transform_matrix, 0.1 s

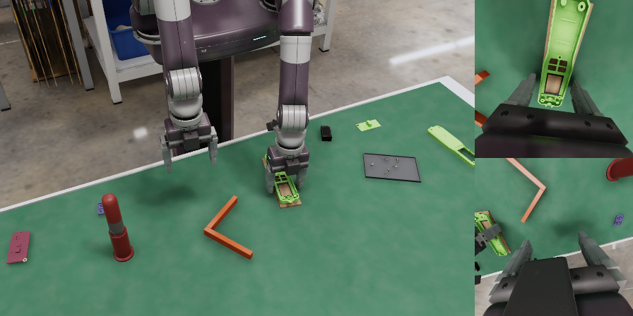R 422 -249 917, 0 1 -100, -18 -98 -1, 94. L 477 -17 786, 0 0 -100, 22 98 0, 70. Base. Camera 1168 -498 1682, -64 32 -69, 44 90 1
right matrix: 0.984 -0.178 -0.005 0.422 -0.178 -0.984 0.007 -0.249 -0.006 -0.006 -1.000 0.917; gripper: 0.094
left matrix: -0.976 0.216 0.004 0.477 0.216 0.976 -0.003 -0.017 -0.004 -0.002 -1.000 0.786; gripper: 0.070
base: 0.000 0.000 0.000

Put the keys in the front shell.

left matrix: -0.976 0.216 0.004 0.477 0.216 0.976 -0.003 -0.017 -0.004 -0.002 -1.000 0.787; gripper: 0.080
